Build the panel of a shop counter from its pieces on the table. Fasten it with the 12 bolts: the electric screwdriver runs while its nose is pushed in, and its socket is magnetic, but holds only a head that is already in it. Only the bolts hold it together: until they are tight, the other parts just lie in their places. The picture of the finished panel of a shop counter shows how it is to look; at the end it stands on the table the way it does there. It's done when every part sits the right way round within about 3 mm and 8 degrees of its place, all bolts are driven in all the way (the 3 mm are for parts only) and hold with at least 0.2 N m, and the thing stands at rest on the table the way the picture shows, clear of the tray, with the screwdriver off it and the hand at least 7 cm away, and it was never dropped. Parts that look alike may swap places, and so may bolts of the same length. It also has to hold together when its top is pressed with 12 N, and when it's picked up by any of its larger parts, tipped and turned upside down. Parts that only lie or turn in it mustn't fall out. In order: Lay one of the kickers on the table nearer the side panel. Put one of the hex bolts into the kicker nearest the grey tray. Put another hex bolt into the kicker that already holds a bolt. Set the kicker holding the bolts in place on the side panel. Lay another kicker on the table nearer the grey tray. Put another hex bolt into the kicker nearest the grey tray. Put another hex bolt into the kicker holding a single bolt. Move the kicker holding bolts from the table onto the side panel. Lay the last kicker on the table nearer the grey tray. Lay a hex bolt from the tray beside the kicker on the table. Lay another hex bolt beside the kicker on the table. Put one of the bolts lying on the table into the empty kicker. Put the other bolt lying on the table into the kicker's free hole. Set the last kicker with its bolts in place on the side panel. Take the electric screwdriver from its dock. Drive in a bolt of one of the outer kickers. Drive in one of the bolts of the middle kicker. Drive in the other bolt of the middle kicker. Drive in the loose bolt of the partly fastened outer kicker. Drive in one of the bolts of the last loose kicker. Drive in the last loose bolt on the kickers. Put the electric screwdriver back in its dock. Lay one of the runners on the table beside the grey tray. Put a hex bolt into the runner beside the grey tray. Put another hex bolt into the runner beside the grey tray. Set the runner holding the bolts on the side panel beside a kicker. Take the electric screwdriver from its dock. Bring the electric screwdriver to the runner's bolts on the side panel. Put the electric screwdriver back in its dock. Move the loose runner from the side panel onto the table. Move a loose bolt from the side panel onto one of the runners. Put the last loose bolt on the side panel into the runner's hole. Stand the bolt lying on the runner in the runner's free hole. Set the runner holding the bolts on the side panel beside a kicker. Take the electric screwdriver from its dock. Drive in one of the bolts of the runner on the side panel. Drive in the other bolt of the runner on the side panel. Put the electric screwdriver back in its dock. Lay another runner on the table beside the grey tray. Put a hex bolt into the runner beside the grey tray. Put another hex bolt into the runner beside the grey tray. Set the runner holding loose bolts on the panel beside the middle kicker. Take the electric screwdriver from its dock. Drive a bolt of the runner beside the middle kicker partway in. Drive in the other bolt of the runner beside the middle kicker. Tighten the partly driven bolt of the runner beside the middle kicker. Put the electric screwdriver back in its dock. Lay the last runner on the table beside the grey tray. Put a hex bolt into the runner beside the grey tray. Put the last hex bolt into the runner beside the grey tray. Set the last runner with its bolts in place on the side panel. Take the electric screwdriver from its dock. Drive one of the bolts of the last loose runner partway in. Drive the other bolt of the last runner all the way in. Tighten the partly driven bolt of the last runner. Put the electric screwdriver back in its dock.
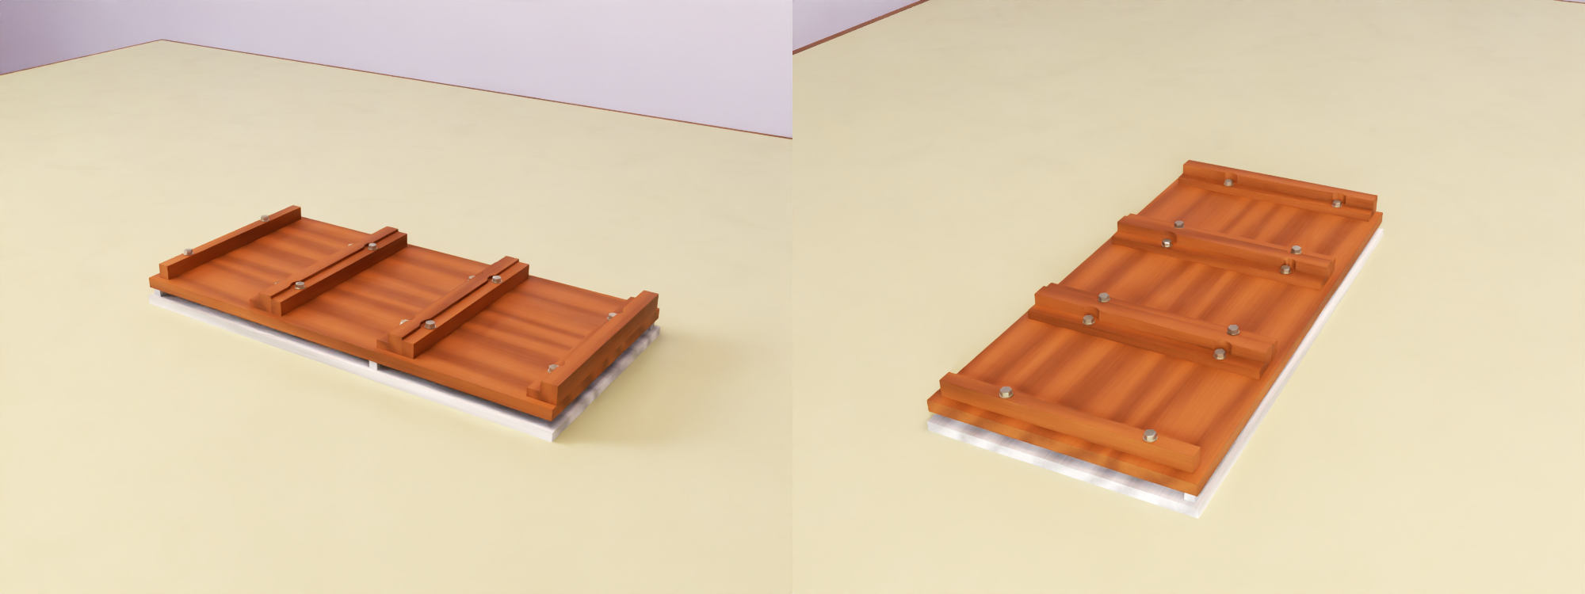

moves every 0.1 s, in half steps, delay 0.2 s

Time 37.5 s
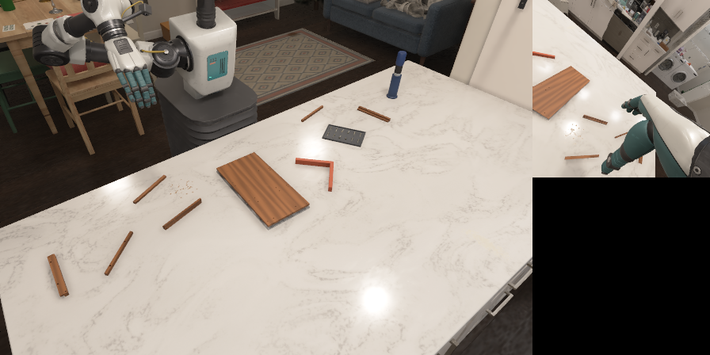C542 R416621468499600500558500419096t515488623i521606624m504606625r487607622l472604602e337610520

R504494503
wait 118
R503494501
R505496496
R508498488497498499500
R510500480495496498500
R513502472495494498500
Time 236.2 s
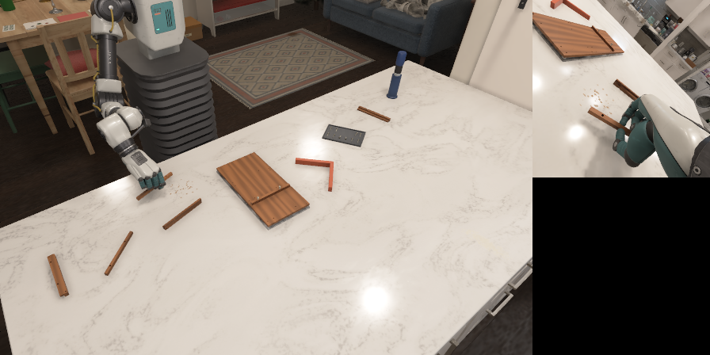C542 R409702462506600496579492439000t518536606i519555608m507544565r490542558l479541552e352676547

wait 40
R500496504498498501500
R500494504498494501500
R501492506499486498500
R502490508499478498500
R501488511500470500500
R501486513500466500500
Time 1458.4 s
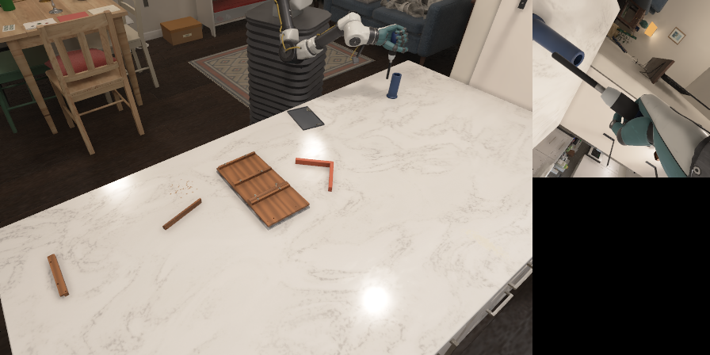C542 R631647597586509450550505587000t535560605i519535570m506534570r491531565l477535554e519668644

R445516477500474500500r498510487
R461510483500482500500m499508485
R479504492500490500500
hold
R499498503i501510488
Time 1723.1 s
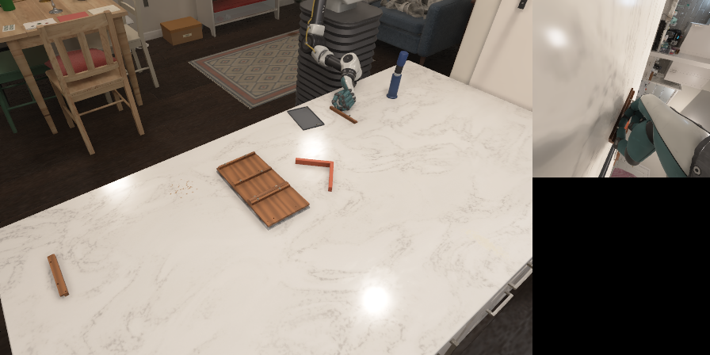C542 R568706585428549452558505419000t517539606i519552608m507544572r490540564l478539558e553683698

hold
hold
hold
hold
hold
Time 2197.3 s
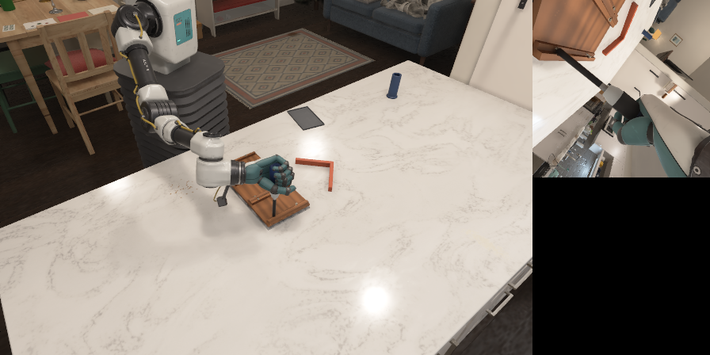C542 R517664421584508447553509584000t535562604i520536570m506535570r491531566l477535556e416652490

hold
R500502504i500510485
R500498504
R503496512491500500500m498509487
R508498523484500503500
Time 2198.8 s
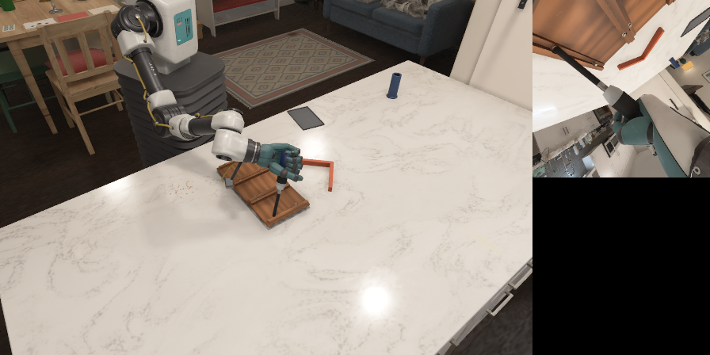C542 R524665436583501445547550573000t535562604i520536570m505535570r491531565l477535556e419665503

R499484503
R500488504497498499500i501510485
hold
hold
R499496503
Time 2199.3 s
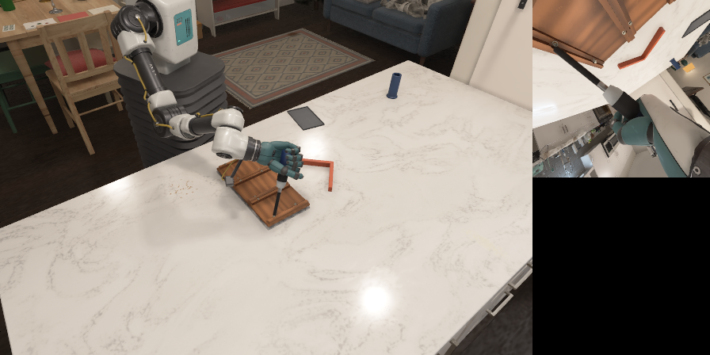C542 R524663437584499445547550572000t535562604i520536570m505535570r491531565l477535556e419665503

Rm500509487
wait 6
Rm499509487
hold
R499494503
R499488503503500501500
R501482502504500500500
R504474500508500498500m498509487r498511490
R512472497514502496500
R519470493521502493500
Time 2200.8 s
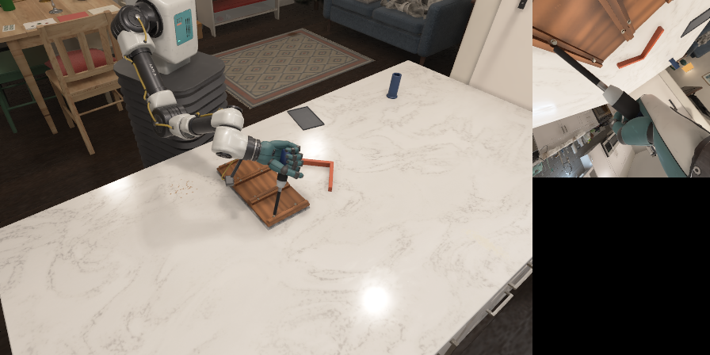C542 R524662436584500446548549573000t535562604i520536570m506535570r491531565l477535556e420664502

R525474493528500489500
R527480492533500485500
R527490492533502485500
R523498494531502486500
R520502495525502486500
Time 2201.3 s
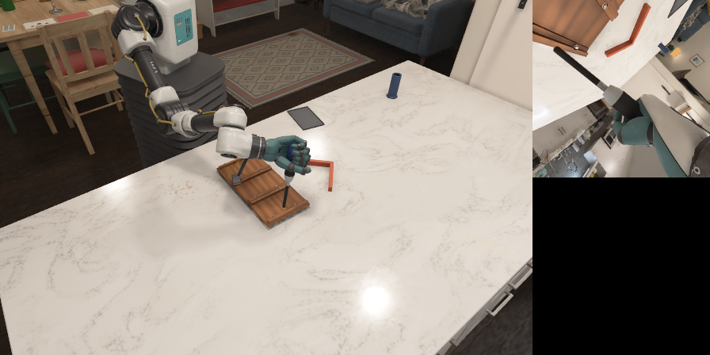C542 R529657434584504445552528581000t535562604i520536570m505535570r491531565l477535556e424657499

R513502499517502490500
R507502501510502493500
hold
R502496504
Rm499508487
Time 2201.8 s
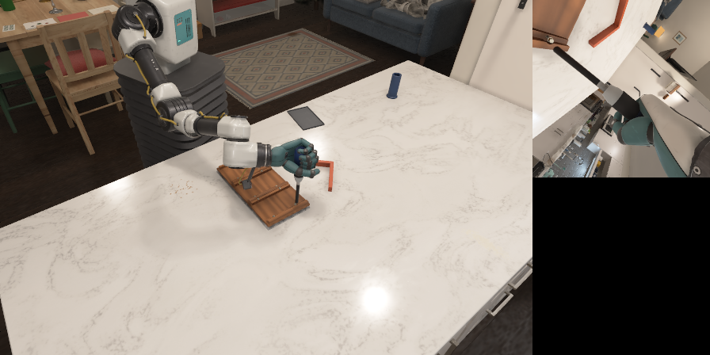C542 R533659432583505444555509583000t535562604i520536570m505535570r491531565l477535556e426655498

Rl507512498
Rr499510489
hold
hold
hold
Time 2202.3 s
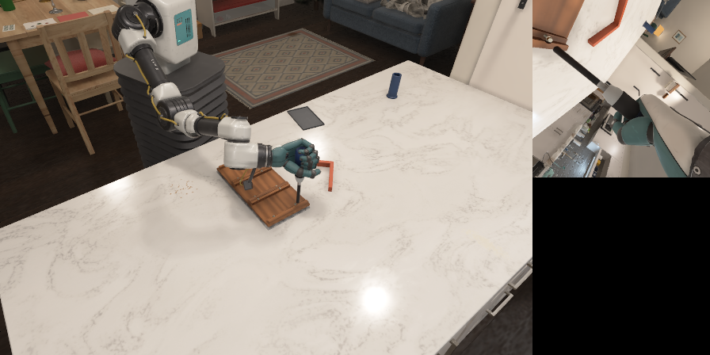C542 R534659432583505444555509583000t535562604i520536570m506535570r491531565l477535556e426655498

hold
hold
Rm500509487
hold
hold
Rr498510489
hold
hold
hold
Rm499508487
hold
hold
Rl507512497
hold
hold
Rm498509487
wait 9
Rm499508487
hold
hold
hold
Ri500509485
hold
hold
hold
Rm500509487
hold
hold
hold
hold
hold
hold
hold
Rm499508487
hold
hold
hold
Rl506512498
hold
Rm498509487
hold
hold
hold
hold
hold
hold
Rm499508487l506511497
hold
Ri501509484
hold
hold
hold
Rm500509487
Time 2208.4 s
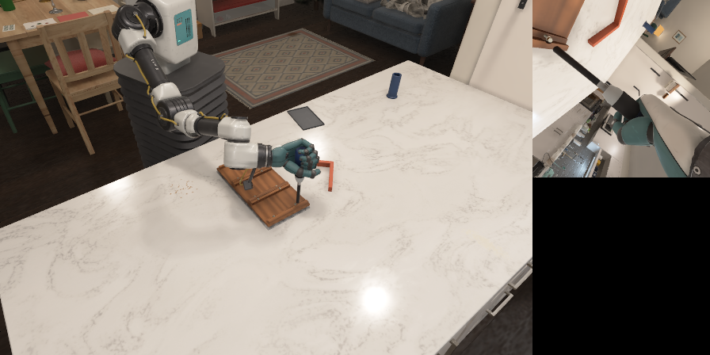C542 R534659432583505444555509583000t535562604i520536570m505535570r491531565l477535556e426655498

hold
hold
hold
hold
hold
hold
hold
Rm499508487
hold
hold
Rr498511490
hold
hold
Ri500510485
Rm498509487
hold
hold
hold
Rr498510489
hold
hold
Rm499508487
hold
hold
hold
hold
Rm500509487
hold
hold
Rr499510489
Ri501509485
hold
Rl506510497
hold
hold
hold
hold
hold
Rm499509487
hold
hold
Rl505510497
hold
hold
Rm498509487
hold
Rr498511490
hold
hold
hold
hold
hold
Rm499508487
hold
Rr498510489
hold
hold
Ri500510485
Rm500509487
hold
hold
hold
hold
hold
hold
hold
hold
hold
Rm499508487
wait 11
Rr499511489
Ri501509485m498509487
Rl504510497
hold
hold
hold
hold
Rm499508487
hold
hold
hold
Rr498510489
hold
Rm500509487
hold
Rl504509497
hold
hold
hold
hold
hold
Ri500510485
hold
R497496504m499508487
R494500507
R491502509
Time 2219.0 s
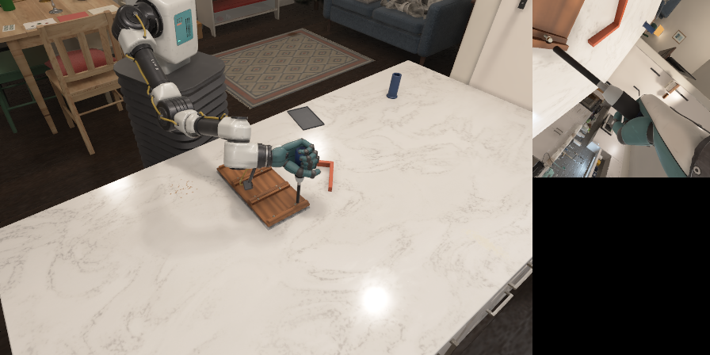C542 R534659432583505444555509583000t535562604i520536570m506535570r491531565l477535556e426655498

R489506510
R490506507
R494506505
R497502504
hold
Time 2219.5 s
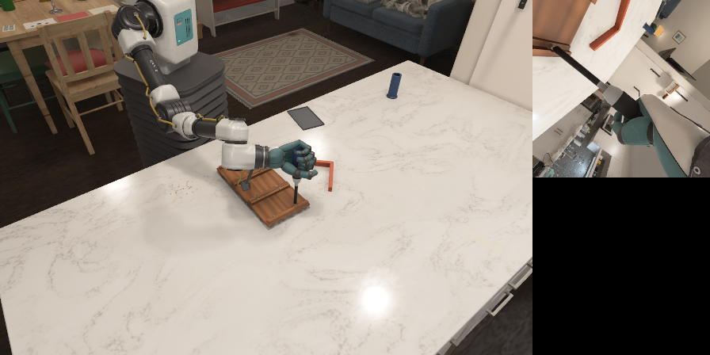C542 R532661433583505444555509583000t535562604i520536570m506535570r491531565l477535556e424657498

R502504504
hold
Ri501510485
hold
hold
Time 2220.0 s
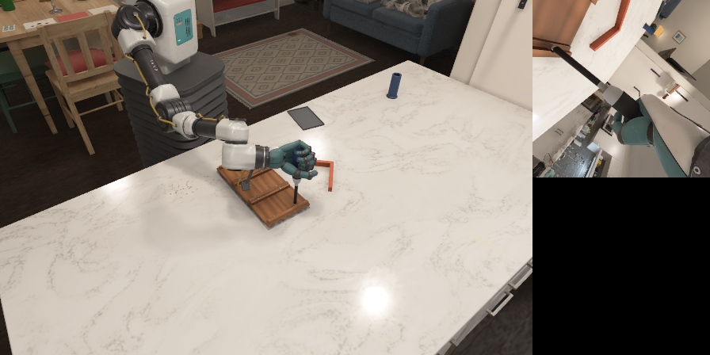C542 R532661433583506444555509583000t535562604i520536570m505535570r491531565l477535556e425656498

Rr498511490
R500502504
Rm498509487
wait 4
R500506504m499508487
R499508503
R501508502
R501508502r499510489
R501508502m500508487l503509496
hold
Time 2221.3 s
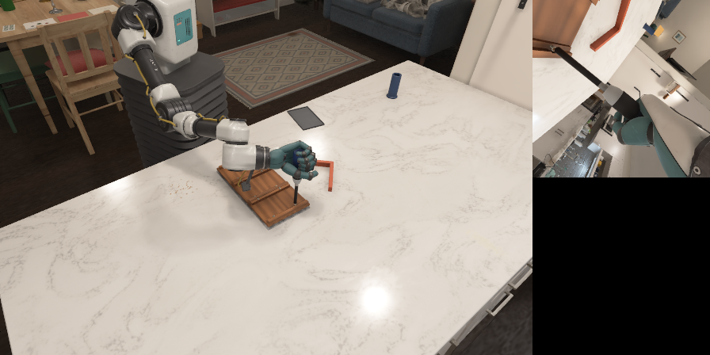C542 R532661433583506444555509583000t535562604i520536570m505535570r491531565l477535556e425656498

R499508503
hold
R499510503
hold
R498510505
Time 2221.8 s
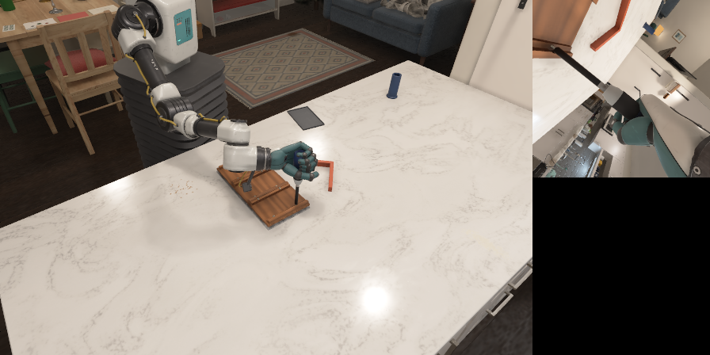C542 R533662433583506444555509583000t535562604i520536570m506535570r491531565l477535556e426655498

hold
R497510504
hold
hold
Rr498511489
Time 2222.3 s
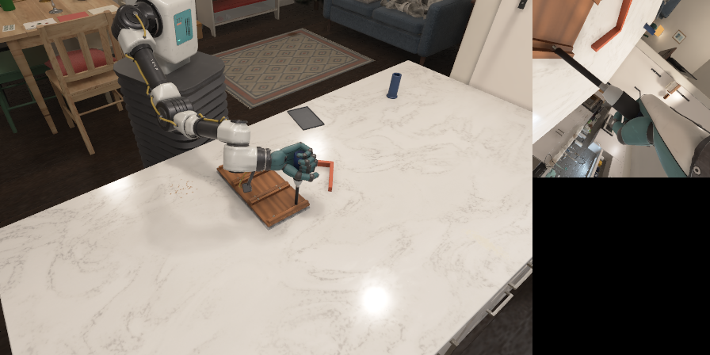C542 R533662433583506444555509583000t535562604i520536570m506535570r491531565l477535556e426655498

hold
hold
hold
hold
hold
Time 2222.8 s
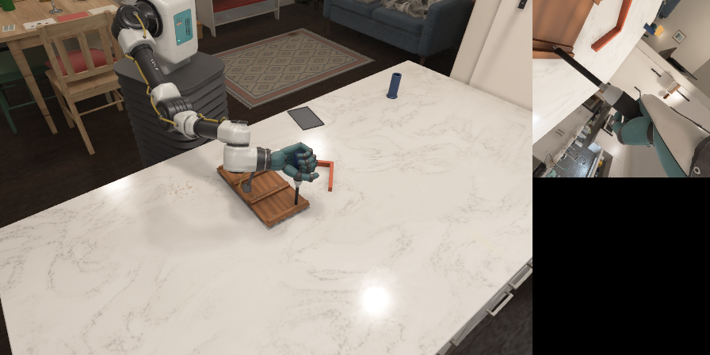C542 R533662433583506444555509583000t535562604i520536570m506535570r491531565l477535556e426655498

hold
R497508504
R497510504
hold
R497510504
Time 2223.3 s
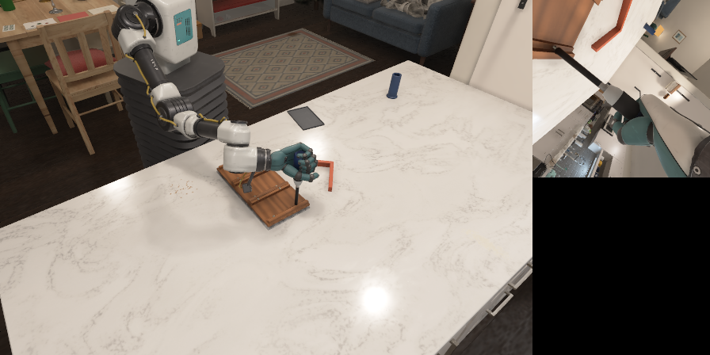C542 R533663433583506444555509583000t535562604i520536570m506535570r491531565l477535556e426655498

hold
R498510505m499509488r498511490
R498510505
R498512505
hold
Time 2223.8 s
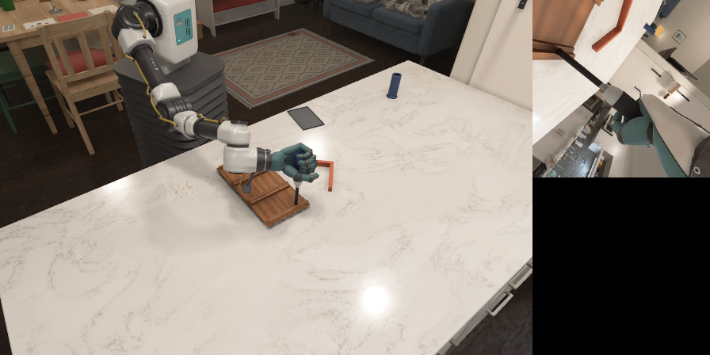C542 R533663433583506444555509583000t535562604i520536570m505535570r491531565l477535556e426655498

Rl503508496
hold
R497510504
Rm499508487
hold
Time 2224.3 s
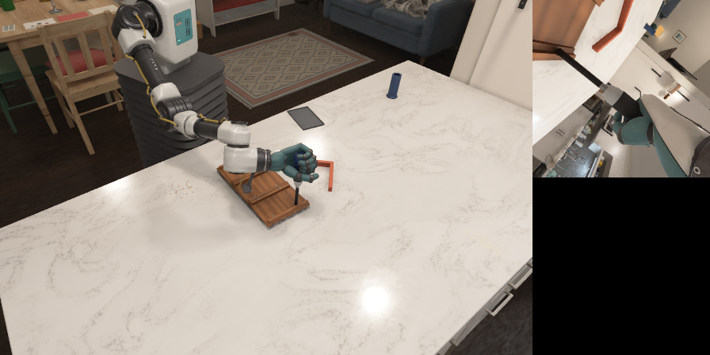C542 R533663433583506444555509583000t535562604i520536570m505535570r491531565l477535556e426655498

hold
hold
hold
Rr499511489
hold
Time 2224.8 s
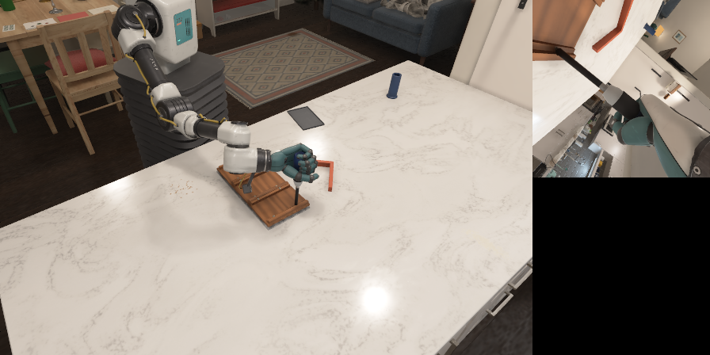C542 R533663433583506444555509583000t535562604i520536570m505535570r491531565l477535556e426655498

hold
R497510504
R497512504
hold
hold
